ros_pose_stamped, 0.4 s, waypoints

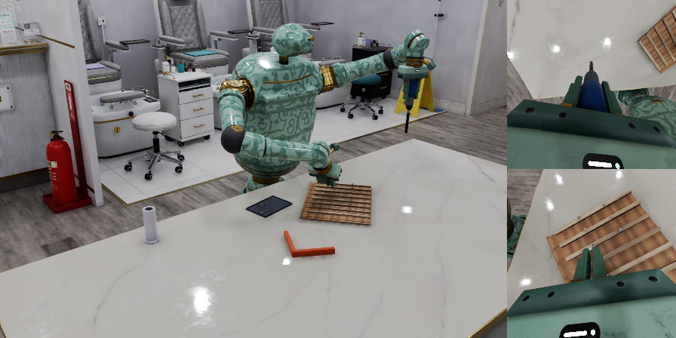R 445 -47 61, -25 60 -76, 92 39 0, 6. L 465 359 333, 0 0 -100, -33 -94 0, 34. Base. Camera 1645 -1312 816, -74 56 -38, 60 80 0
right_pose: {position: {x: 0.4454, y: -0.0470, z: 0.0610}, orientation: {x: -0.517, y: -0.783, z: -0.192, w: 0.288}}
right_gripper: {position: 0.0061}
left_pose: {position: {x: 0.4652, y: 0.3593, z: 0.3328}, orientation: {x: 0.985, y: -0.170, z: 0.002, w: 0.002}}
left_gripper: {position: 0.0342}
base: {forward: 0.0000, left: 0.0000, turn_left: 0.000}

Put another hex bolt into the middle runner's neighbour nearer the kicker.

right_pose: {position: {x: 0.4473, y: -0.0448, z: 0.0482}, orientation: {x: -0.503, y: -0.789, z: -0.208, w: 0.284}}
right_gripper: {position: 0.0001}
left_pose: {position: {x: 0.4652, y: 0.3591, z: 0.3336}, orientation: {x: 0.986, y: -0.170, z: 0.002, w: 0.002}}
left_gripper: {position: 0.0000}
base: {forward: 0.0001, left: 0.0000, turn_left: 0.000}
